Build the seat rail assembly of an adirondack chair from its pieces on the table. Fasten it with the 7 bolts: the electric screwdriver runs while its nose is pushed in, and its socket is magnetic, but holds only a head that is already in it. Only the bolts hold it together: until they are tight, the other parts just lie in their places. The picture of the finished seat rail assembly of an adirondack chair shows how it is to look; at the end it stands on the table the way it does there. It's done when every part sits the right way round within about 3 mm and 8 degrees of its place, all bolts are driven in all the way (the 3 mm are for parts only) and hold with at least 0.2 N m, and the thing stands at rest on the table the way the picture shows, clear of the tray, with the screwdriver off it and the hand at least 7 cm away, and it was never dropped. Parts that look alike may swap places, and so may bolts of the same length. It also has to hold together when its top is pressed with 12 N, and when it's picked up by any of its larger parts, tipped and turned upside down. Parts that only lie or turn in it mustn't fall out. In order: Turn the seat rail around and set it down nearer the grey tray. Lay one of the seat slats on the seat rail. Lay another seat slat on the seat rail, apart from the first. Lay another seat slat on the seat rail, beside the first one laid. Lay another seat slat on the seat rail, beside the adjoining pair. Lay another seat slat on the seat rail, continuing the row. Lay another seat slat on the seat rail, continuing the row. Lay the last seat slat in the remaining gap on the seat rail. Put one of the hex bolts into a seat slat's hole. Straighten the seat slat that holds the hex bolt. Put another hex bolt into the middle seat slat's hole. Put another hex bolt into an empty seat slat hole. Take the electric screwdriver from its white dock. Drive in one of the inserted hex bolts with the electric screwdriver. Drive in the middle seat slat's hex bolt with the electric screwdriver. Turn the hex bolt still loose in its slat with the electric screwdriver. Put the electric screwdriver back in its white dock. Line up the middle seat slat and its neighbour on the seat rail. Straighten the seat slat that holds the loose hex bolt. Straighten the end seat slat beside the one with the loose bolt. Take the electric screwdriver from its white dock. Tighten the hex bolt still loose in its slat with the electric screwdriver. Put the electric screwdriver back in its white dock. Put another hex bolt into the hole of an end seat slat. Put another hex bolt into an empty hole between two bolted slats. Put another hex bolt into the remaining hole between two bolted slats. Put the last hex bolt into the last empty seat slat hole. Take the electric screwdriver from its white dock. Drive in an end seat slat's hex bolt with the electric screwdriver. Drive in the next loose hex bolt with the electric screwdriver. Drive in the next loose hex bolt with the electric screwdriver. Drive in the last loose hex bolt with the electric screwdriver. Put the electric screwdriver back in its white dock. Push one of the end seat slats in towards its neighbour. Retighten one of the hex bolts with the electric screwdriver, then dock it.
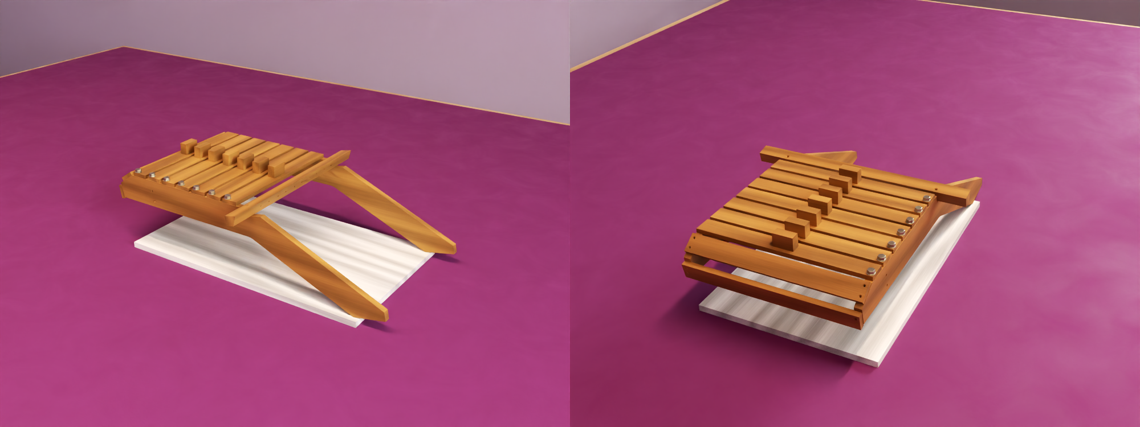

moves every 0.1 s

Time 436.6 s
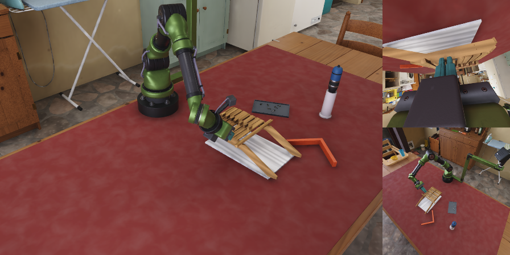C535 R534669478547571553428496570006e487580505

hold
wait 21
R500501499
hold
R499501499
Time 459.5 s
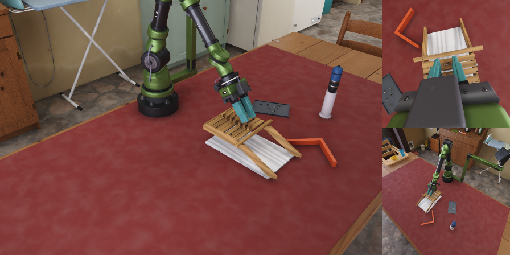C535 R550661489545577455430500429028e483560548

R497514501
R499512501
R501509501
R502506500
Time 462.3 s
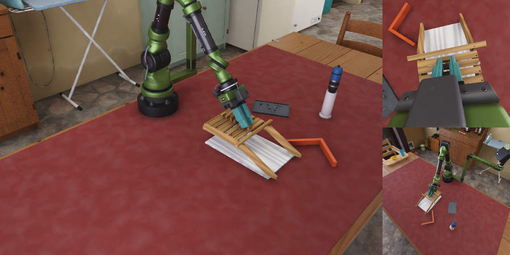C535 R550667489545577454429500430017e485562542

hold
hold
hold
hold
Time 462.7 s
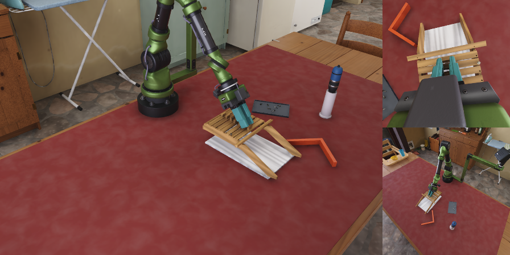C535 R550667489545577454429500430017e485562542

hold
hold
hold
hold
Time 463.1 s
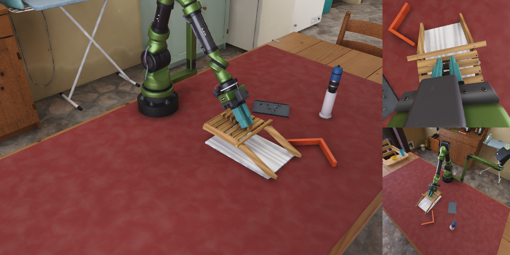C535 R550667489545577454429500430017e485562542

hold
hold
hold
R499500501500499500500
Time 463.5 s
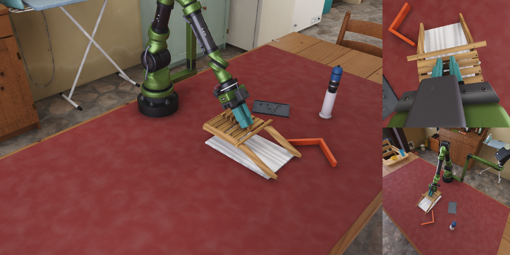C535 R550667489545577454429499429017e485562542

R499500501500497500500
R499500501
hold
hold
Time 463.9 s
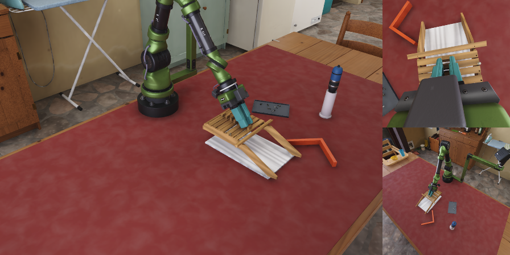C535 R550667489546577455431500428017e484561542

hold
hold
hold
hold
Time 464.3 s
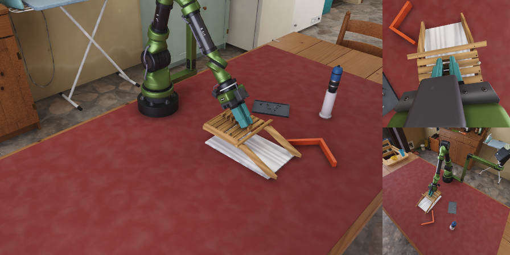C535 R550667489546577455431499428017e484561542

hold
hold
hold
hold
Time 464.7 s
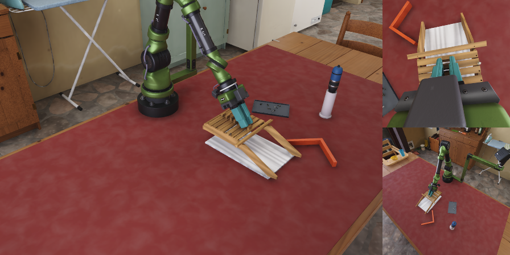C535 R550667489546577455431499428017e484562542

hold
hold
hold
hold
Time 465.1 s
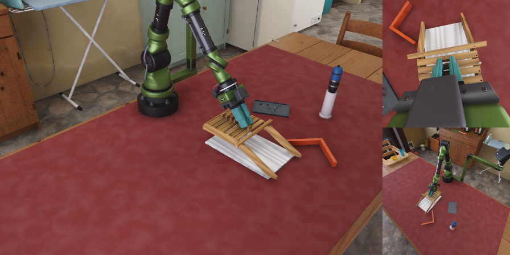C535 R550667489546577455431499428017e484562542

hold
hold
hold
hold
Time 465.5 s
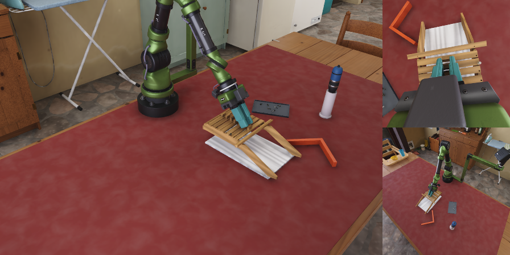C535 R550667489546577455431499428017e484562542

hold
hold
hold
hold
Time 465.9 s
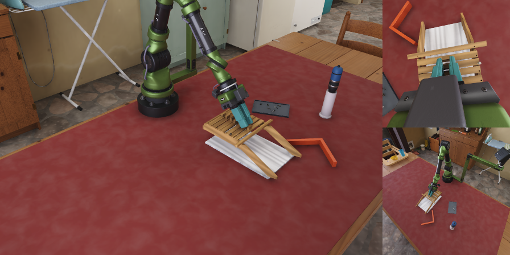C535 R550667489546577455431499428017e484562542

hold
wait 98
R500500500500500500514
R500500500500500500509
hold
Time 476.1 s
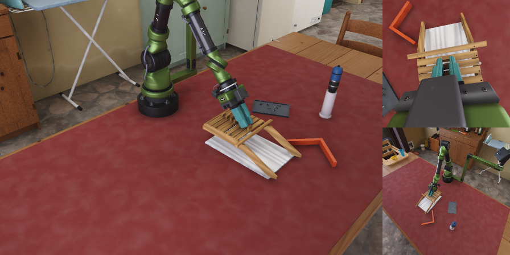C535 R550667489546577455431499428017e484562542

hold
hold
hold
hold
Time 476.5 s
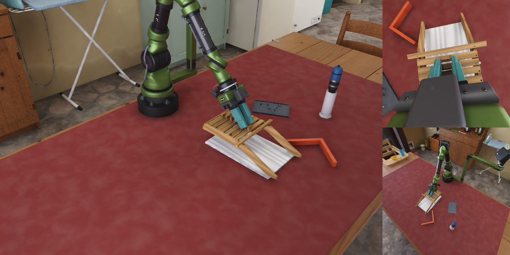C535 R550667489546577455431499428026e484562542

R500498500
R500496501
R501493501499500501500
R501490502498501502500
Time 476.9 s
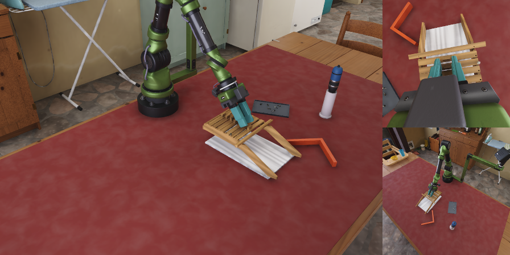C535 R550665489546577455431499428026e483561544

R503488503497502503500
R504486505496503504500
R506484512493504507500
R507482520490505510487
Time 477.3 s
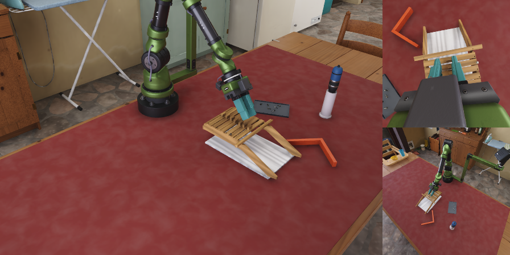C535 R551660491541576449429492431026e482560550

R512486529489503512500
R518493535488501512500
R522502539490498509500e526506510
R524510541494494506500
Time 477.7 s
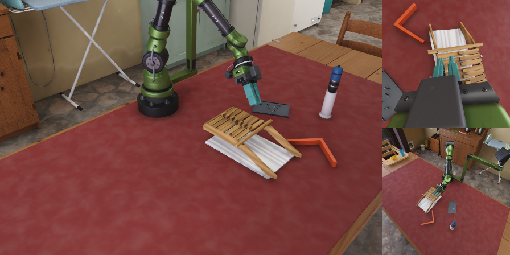C535 R559656506527571435430468436013e488561553

R524517541499489503500
R524522541503485501500
R525525543507482499500
R525527544510479498500
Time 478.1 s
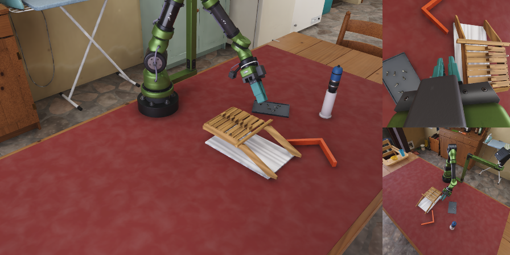C535 R569665524537574444446468422013e496564556

R525531545513477498500
R524534546516476498500
R521531542516477498500
R517525537515479499500
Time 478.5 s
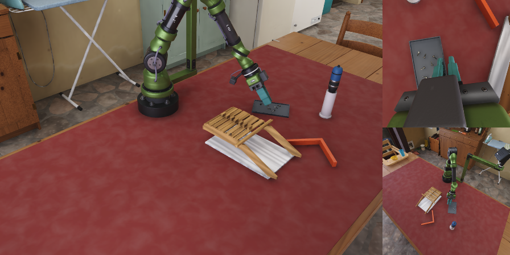C535 R579677541552580471471485406013e504568555

R512517527512484500500
R508510517509490500500
R505504508505495500500
hold
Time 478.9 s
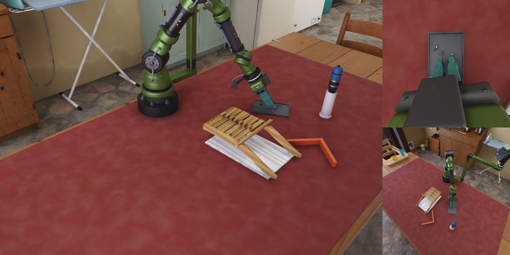C535 R583683551556583495491500400013e509571547

hold
hold
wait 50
R500502500
R501505499
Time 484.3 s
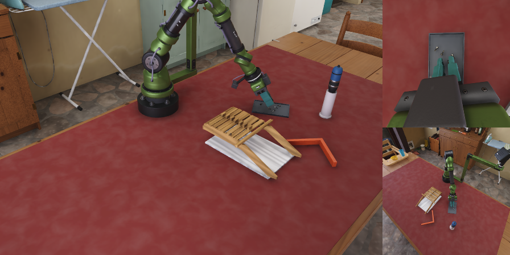C535 R583683551556583495491500400013e509571547

R501508498
R501509499
R500508499
R500506500
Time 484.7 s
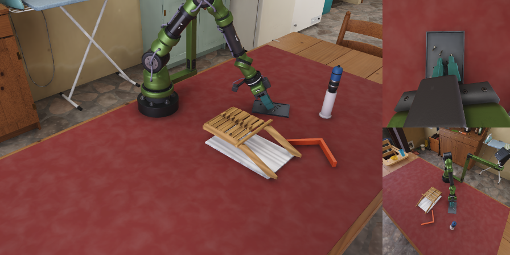C535 R584687551556583495491500400013e512573544

R500503500
hold
R500501500500500500487
hold
hold
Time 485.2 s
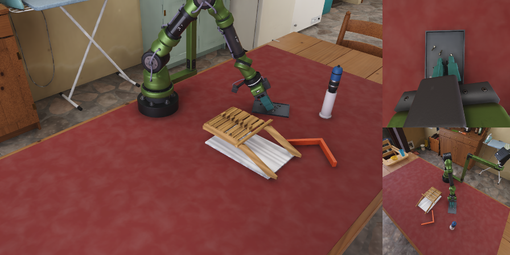C535 R584688551556583495491500400011e512574543

hold
hold
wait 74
R500499501
R501497500
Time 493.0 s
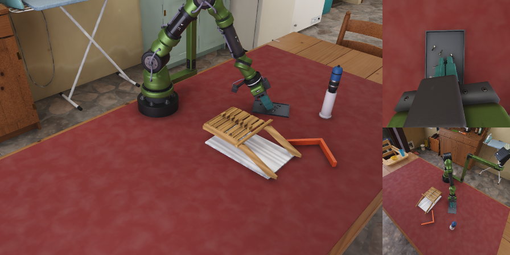C535 R584687551556583495491500400006e512574543

R502491495500501499500
R502484489499503498500
R503478478498507497500
R505475469497510496500
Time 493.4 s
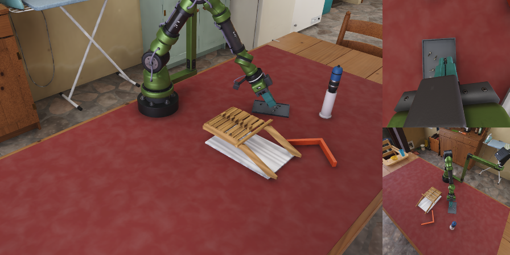C535 R585680544558581489484499401006e508570545

R507473459497513495500e486490510
R506472454497515494500
R504472451496517494500
R502473449495518494500
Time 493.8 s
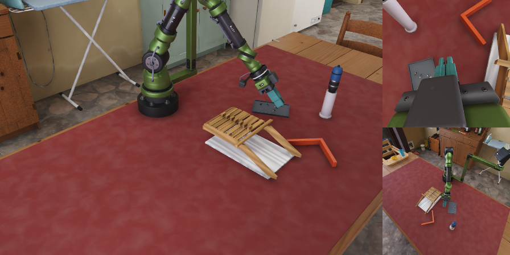C535 R587668524560575472462496408006e502567548

R499476450496518494500
R495479449496519495500e497498502
R490480448496520496500
R485479448497520497500
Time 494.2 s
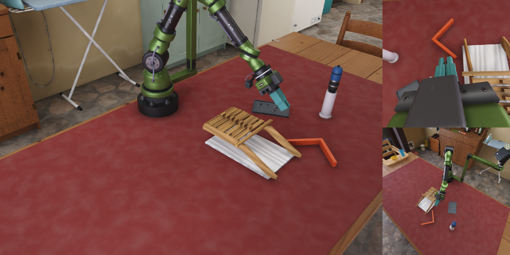C535 R584659502554569452437495422006e500566549

R480480448497521498500
R475482451498521499500
R470486454499522500500
R466489455500522501500
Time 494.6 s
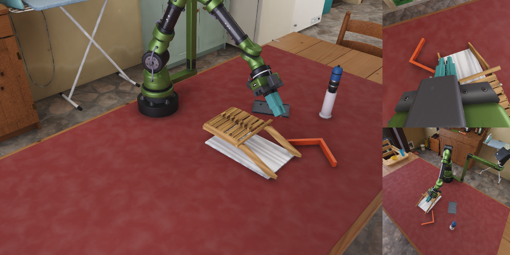C535 R573652482537567436416494446006e498565547

R462492460501523502500
R457495466502524502500
R454497471504524503500
R451499473506525504500
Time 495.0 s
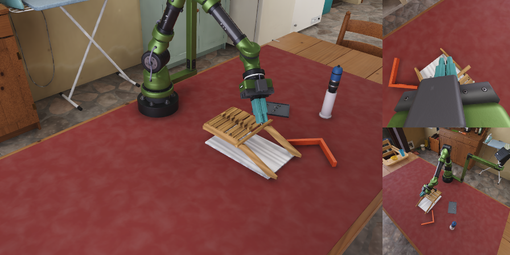C535 R557650469514570430404493473006e496565544

R449503479510526504500
R448508486513527504500
R449511495517527503500
R451513504521527502500
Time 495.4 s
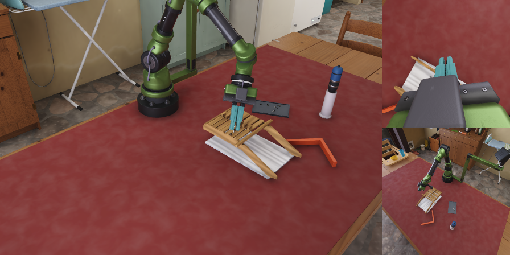C535 R532653462482584449402489515006e495565539

R456513513525527500500
R463512519529526497500
R473510524531523492500
R484509528532520488500
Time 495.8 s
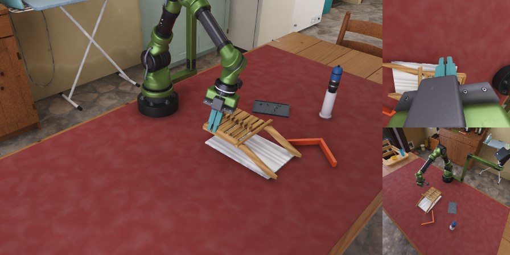C535 R518658470477597490410483541006e492566532

R495507529531518484500
R504504525530516480500
R511504519527515475500
R516505513524514472500
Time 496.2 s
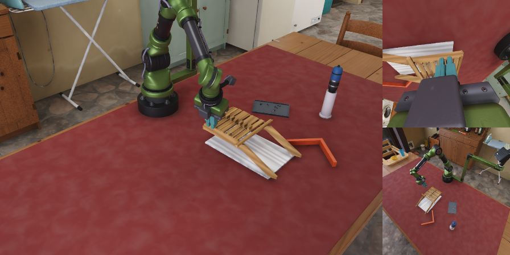C535 R519660480508593535418487555006e488569522

R516509507519513473500
R514514502514512476500
R510515499509510483500
R506512498505507490500
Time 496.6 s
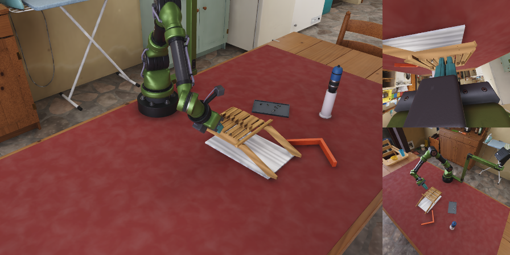C535 R525665482545575549426500567006e483574512

R502507499502503495500
R500503500501501498500
R500501500
hold
hold
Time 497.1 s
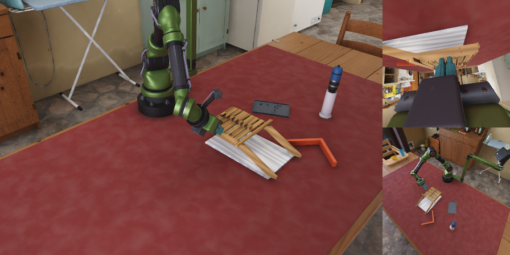C535 R525667481550571550428502569006e483575510

hold
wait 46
R500500502
R500499505501500501500
R501499505
